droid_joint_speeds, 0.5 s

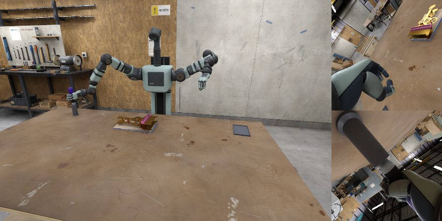R joints 129 27 -45 105 -26 65 -93, 468 -648 145, 26 -96 -7, 96 26 -4, 0, tips 29 54 86, 17 31 58, 4 30 57, -8 28 52. L joints 171 64 26 101 59 -25 -74, 473 384 241, 0 0 -100, -94 34 0, 3, tips 15 -28 91, 15 -51 92, 5 -37 62, -8 -34 55. Torso joints 609. Base. Camera 1677 333 526, -93 -15 -34, -16 99 0

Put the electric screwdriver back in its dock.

[-0.02, -0.02, -0.03, 0.04, -0.04, 0.04, 0.00, 1.00, 0.000, 0.000, 0.000, 0.000, 0.000, 0.000, 0.000, 0.000, 0.000, 0.000, 0.000, 0.000, 0.00, 0.00, 0.00, 0.00, 0.00, 0.00, 0.00, 0.97, 0.000, 0.000, 0.000, 0.000, 0.000, 0.000, 0.000, 0.000, 0.000, 0.000, 0.000, 0.000, 0.000, 0.000, 0.000, 0.000]
